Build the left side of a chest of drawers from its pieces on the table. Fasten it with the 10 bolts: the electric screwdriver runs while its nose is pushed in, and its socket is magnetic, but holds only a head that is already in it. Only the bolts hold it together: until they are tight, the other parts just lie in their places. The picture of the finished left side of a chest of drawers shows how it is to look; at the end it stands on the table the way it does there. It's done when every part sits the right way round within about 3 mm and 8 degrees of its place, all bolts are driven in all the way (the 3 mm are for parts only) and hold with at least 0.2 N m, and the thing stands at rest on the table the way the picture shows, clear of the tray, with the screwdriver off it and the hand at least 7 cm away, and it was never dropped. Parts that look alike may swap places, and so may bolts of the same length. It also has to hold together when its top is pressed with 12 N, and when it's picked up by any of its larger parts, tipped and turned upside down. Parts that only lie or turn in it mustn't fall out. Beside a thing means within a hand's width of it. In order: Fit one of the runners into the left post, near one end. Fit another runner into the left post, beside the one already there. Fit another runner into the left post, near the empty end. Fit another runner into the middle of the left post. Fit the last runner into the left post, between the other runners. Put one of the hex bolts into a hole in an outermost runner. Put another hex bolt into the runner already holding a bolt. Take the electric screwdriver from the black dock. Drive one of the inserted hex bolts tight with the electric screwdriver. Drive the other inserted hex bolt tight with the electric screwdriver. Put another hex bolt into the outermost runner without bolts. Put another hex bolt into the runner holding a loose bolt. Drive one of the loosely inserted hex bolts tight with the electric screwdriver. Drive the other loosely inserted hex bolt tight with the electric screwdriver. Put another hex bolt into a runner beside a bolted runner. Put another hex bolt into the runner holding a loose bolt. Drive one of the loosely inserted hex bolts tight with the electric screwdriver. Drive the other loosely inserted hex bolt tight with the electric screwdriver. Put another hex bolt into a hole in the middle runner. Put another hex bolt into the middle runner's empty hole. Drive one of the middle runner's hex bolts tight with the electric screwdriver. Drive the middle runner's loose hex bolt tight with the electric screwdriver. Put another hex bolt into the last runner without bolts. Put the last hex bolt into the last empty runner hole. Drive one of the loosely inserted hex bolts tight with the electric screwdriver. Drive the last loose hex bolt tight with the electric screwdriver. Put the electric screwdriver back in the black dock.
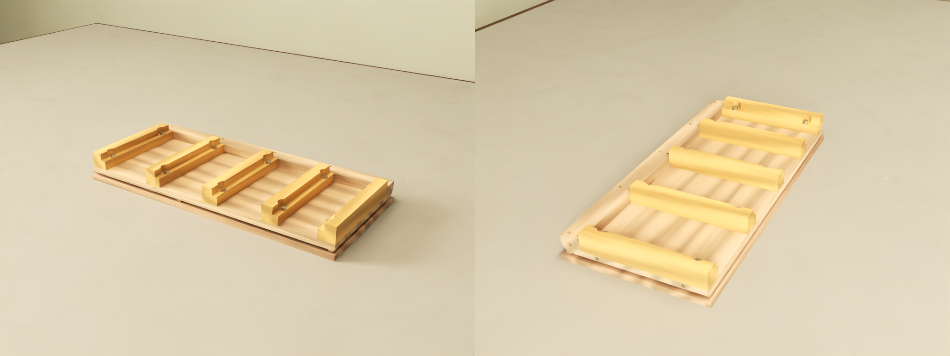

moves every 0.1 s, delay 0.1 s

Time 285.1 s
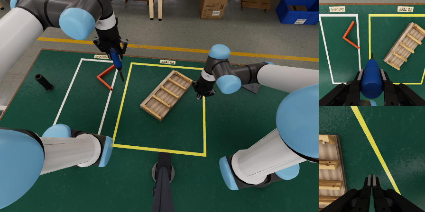C562 R547696367489598485583501444002 L452637381500600501600500491035

R451499480486501511500
R450500481486501511500
R449500481485501511500
R450499481486502511500
R452499481487502510500
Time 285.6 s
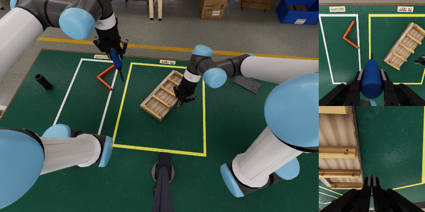C562 R520695355472588461581500442002 L452637381500600501600500491035

R454500482487501510500
R461503486489501509500
R471507490492502507500
R482510494495501505500
R491511498497501503500
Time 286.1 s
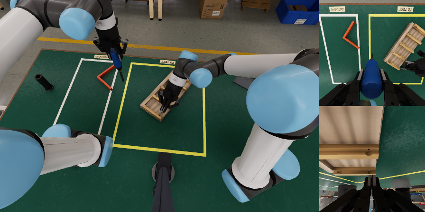C562 R502698347462576447581499441002 L452637381500600501600500491035

R497510500
R499507501
R500504501
hold
hold
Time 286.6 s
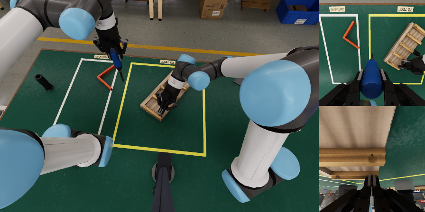C562 R502701347461575447580499440002 L452637381500600500600500491035

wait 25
R500501500
R500503500
R500504499
R500504499
R500503500
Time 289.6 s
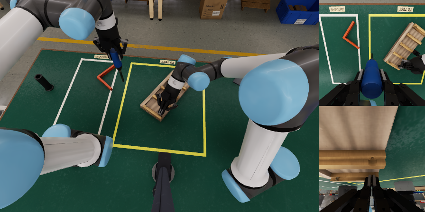C562 R502702347461575447580499440002 L452637381500600501600500491035

R500500500
hold
hold
hold
hold
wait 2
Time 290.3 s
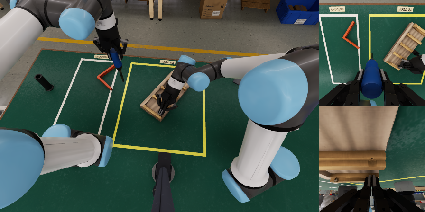C562 R502702347461575447580499440002 L452637381500600500600500491035

hold
hold
hold
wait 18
R501499500
R502499500
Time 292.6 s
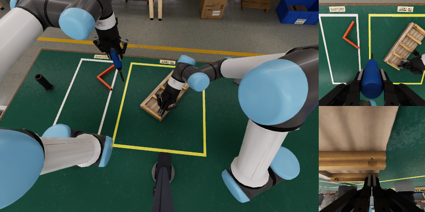C562 R502702347461575447580499440002 L452637381500600500600500491035

R501501500
R500503500
R500503500
R500500500
hold
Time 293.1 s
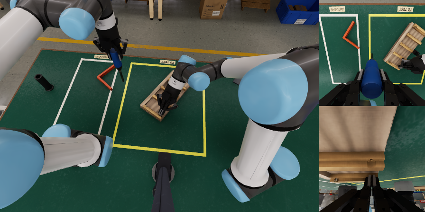C562 R502702347460575446580499440002 L452637381500600501600500491035

hold
hold
hold
hold
hold
